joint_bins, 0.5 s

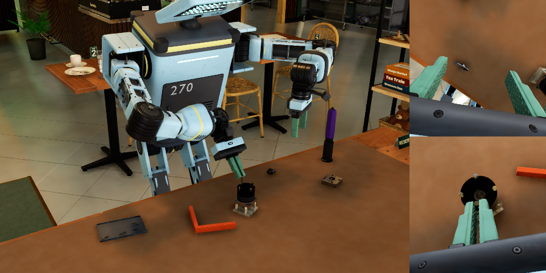R joints 94 16 -108 117 24 -91 110, 442 -17 122, 69 3 -72, 3 -100 -1, 6. L joints 106 54 -89 117 88 -90 92, 430 247 224, 0 0 -100, 50 -87 0, 80. Torso joints 465. Camera 1559 -826 870, -78 47 -40, 52 86 -1

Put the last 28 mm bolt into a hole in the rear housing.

128 128 129 128 128 128 127 8 128 128 128 128 128 128 128 187 128
